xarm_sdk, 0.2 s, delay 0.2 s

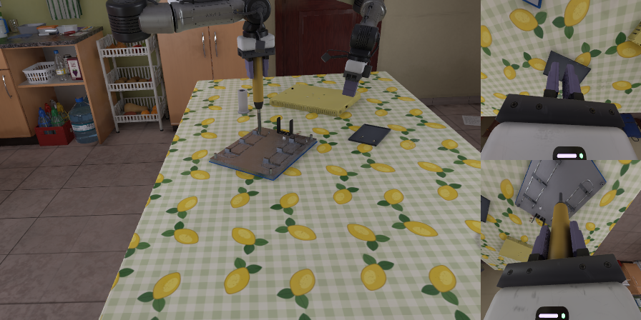R 465 -80 270, 0 1 -100, -21 -98 -1, 31. L 494 246 155, -5 -20 -98, -62 77 -13, 11. Base. Camera 1434 -613 571, -80 38 -47, 46 89 -6
right.set_servo_cartesian([465.3, -80.3, 270.3, -179.6, 0.3, -12.0])
right.set_gripper_position(281)
left.set_servo_cartesian([494.2, 245.8, 155.2, -172.5, -9.2, -142.3])
left.set_gripper_position(95)
base.move(0.0, 0.0, 0.0)

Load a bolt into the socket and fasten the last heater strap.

right.set_servo_cartesian([429.5, -146.5, 237.8, -179.8, 0.5, -12.0])
right.set_gripper_position(0)
left.set_servo_cartesian([480.9, 268.8, 163.5, -179.8, 0.0, -149.5])
